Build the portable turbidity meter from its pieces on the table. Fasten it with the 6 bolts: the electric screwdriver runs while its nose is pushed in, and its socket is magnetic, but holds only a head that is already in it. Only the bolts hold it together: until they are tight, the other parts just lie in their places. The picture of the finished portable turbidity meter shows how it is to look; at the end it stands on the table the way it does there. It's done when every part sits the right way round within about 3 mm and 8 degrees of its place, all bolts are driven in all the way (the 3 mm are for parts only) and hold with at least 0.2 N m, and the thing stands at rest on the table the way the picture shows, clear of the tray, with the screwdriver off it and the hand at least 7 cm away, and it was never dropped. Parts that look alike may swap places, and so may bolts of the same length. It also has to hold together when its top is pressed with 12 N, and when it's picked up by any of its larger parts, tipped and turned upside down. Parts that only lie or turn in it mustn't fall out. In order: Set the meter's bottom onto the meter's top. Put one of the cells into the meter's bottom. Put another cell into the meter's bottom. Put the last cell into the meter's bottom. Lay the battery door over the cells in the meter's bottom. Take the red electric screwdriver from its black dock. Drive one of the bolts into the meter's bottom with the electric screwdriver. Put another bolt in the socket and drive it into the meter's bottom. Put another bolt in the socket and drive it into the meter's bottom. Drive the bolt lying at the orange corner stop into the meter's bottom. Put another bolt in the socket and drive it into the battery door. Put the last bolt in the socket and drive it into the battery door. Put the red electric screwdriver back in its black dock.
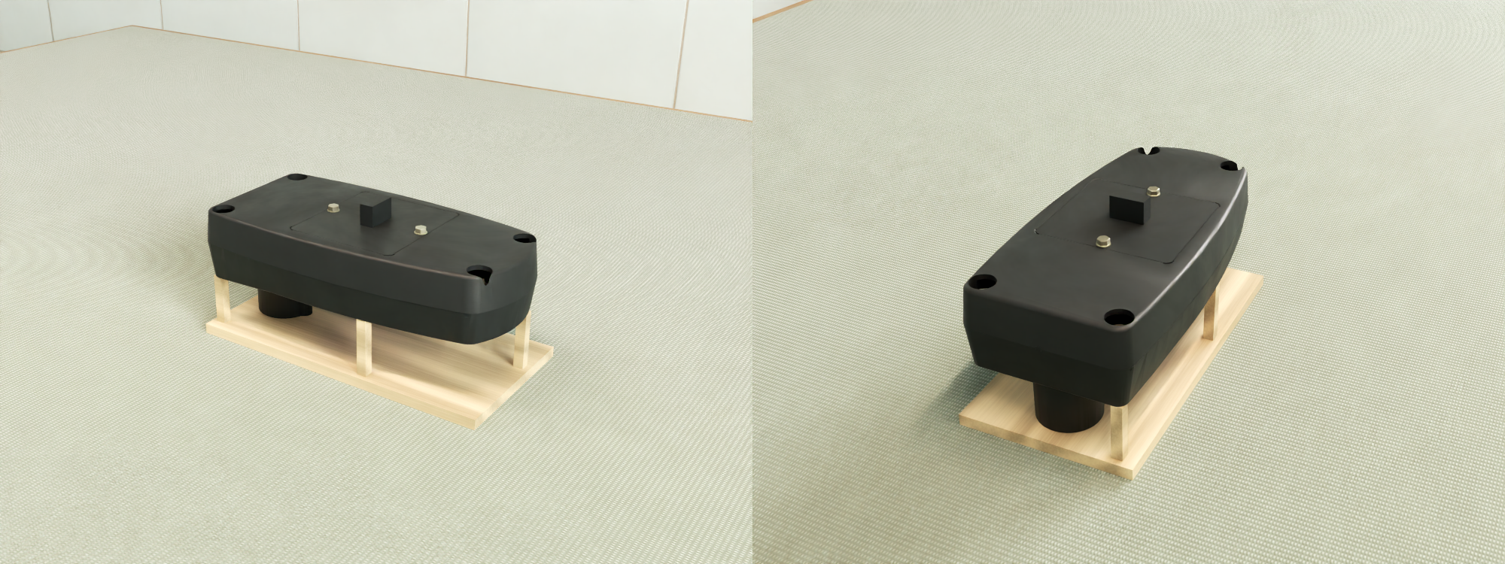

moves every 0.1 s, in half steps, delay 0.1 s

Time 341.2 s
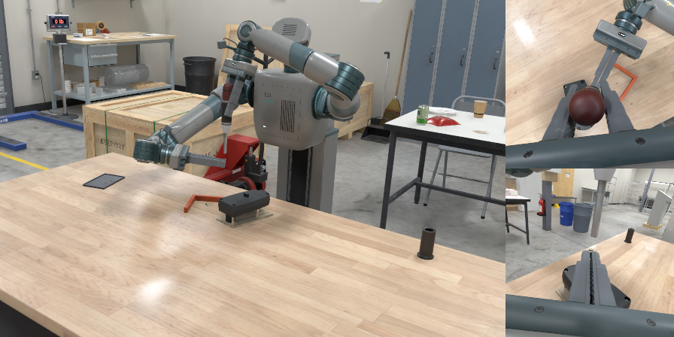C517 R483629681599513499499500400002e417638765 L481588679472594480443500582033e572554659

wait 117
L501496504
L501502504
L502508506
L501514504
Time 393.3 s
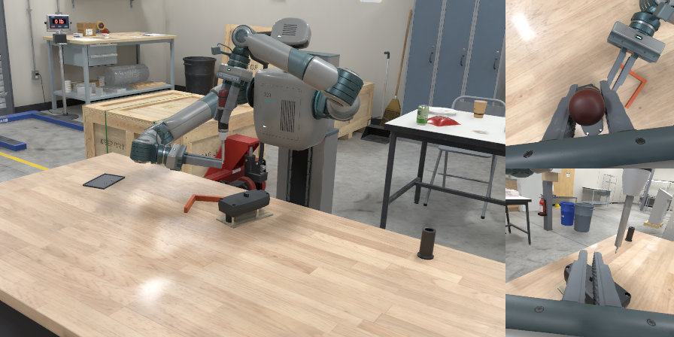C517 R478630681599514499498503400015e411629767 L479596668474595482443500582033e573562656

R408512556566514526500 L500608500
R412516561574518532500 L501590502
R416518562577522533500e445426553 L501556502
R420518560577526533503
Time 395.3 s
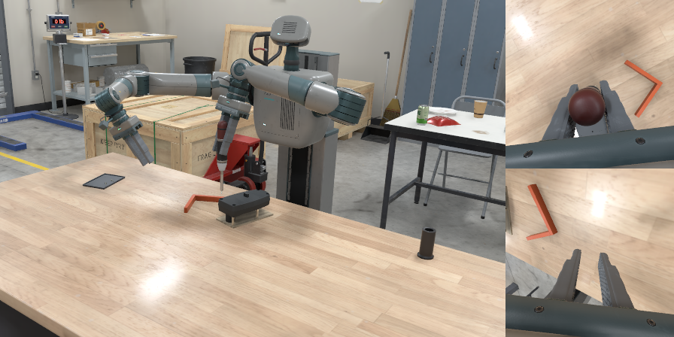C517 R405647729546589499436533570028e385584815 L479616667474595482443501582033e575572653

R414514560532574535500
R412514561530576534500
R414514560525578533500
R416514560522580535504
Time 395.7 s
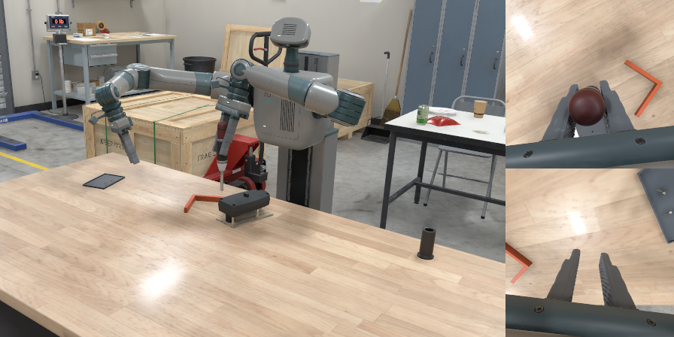C517 R393649738531595500463512592031e385579824 L479616667474595482443501582033e575572653

R416516560517580534500
R415516558513580534500
R419528556510576532500
R427544551507570529500
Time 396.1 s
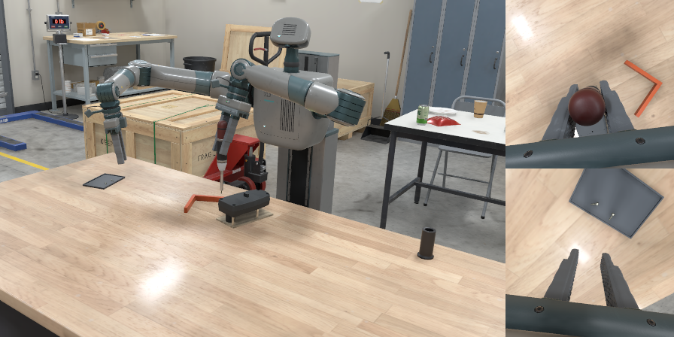C517 R378653747512599499507500600035e385579833 L479616667474595482443501582033e575572653

R451556536504550522500e500512517
R474560521502528512504
R492542507 L503496501
R499522503501502502497
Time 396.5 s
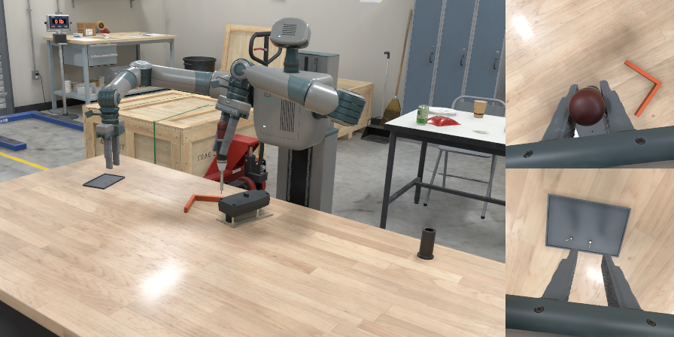C517 R370662753501600500534499594039e385581836 L479616667474595481443501582033e575573653

hold
hold
hold
hold
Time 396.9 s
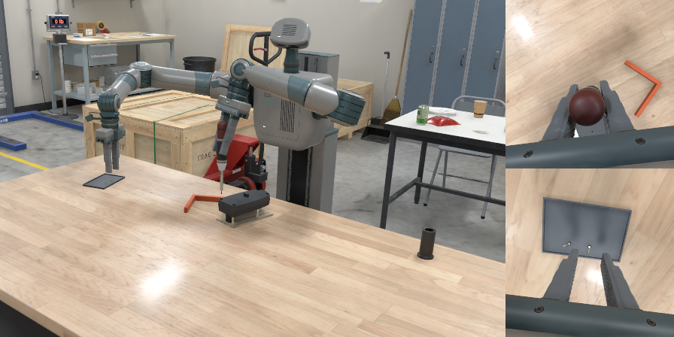C517 R370664753501600500534499594036e385581836 L478616667474595482443501582033e575573653

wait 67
R503504501500500500475 L503500501
R502514499 L503506503
R500528500 L503516503
R500538500 L504522500
R498542501 L504524500
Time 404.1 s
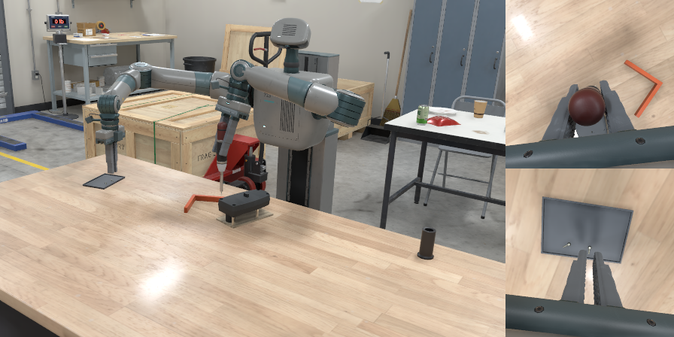C517 R370667753501600500534499594011e384583835 L478618667474595481443501582033e575574653

R500538500 L504520500
R500528500 L503514503
R503518501
R503508501
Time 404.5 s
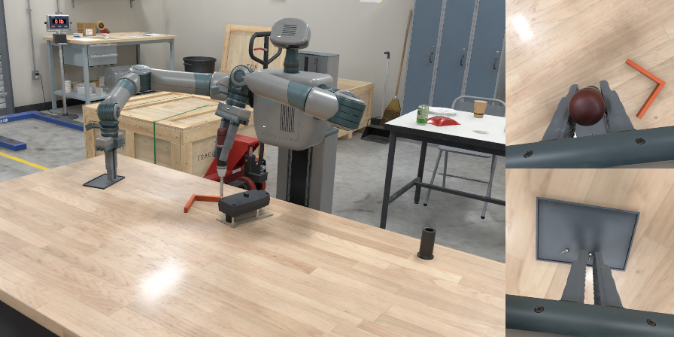C517 R369673753501600501534499594011e384585834 L479622667474595482443501582033e575576652

hold
R503500501
hold
hold
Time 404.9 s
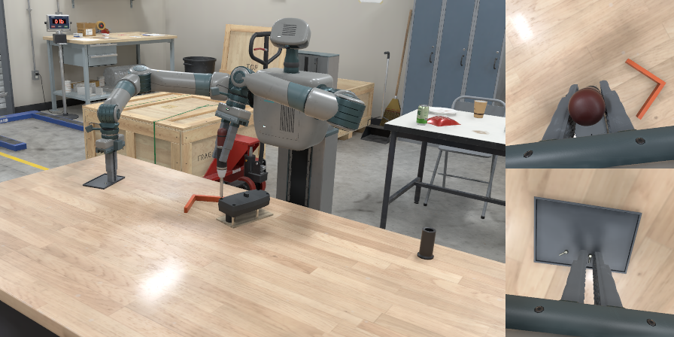C517 R369674753501600501534499594011e384585834 L479622667474595482443501582033e575576652

hold
Re499536503 Le493514498
hold
hold
L503496501
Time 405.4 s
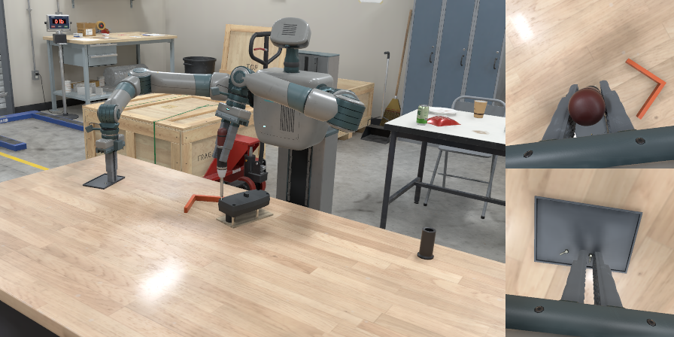C517 R369674753501600501534499594011e384589835 L479622667474595481443501582033e574577652

hold
hold
hold
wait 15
R503496501499498503489
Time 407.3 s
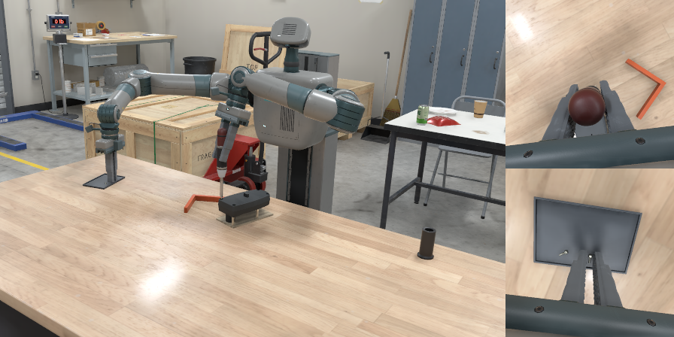C517 R369674753501600501534499594011e384590835 L478622667474595482443501582033e574578652

L504502499
L504508499
R503498501500500500500 L504510499
hold
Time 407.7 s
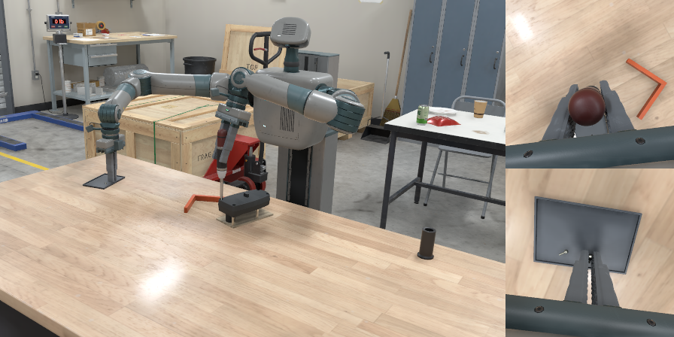C517 R369674753500600500533500594006e384590836 L479623667474595482443501582033e575579652

hold
hold
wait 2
Re500510494
R501496502
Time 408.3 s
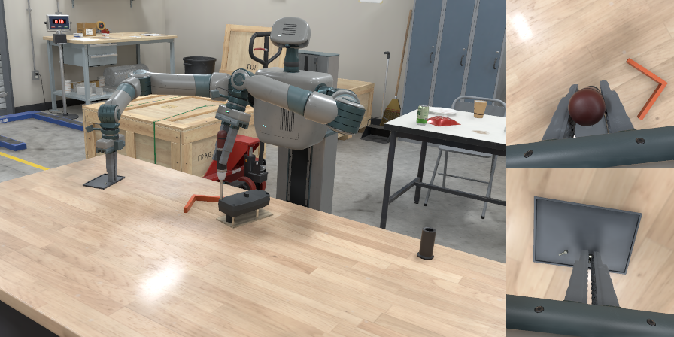C517 R369674753500600500533500594006e384590835 L479624667474595482443500582033e575579652

R496494506
R492492507
R489496511
R489498511
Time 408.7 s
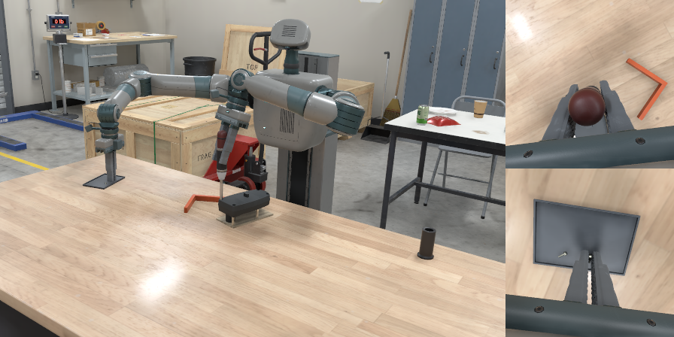C517 R368674754500600500533500594006e384591836 L479624667474595482443500582033e575580652

hold
R497498503500500500514
R501498502500500500505
hold
